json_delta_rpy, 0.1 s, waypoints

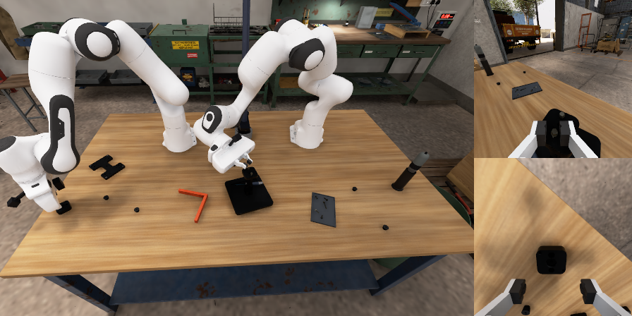R 458 -778 64, 0 -1 -100, -79 -62 0, 65. L 400 -25 175, 70 70 -14, 71 -71 -2, 15. Camera 991 -105 770, -72 5 -69, 6 100 1

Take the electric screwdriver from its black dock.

{"right": {"position": {"x": -0.1, "y": -0.4, "z": 0.1}}, "left": {"position": {"x": -17.0, "y": -18.1, "z": 11.8}, "rotation": {"roll": 0.1, "pitch": 0.3, "yaw": 0.4}}}
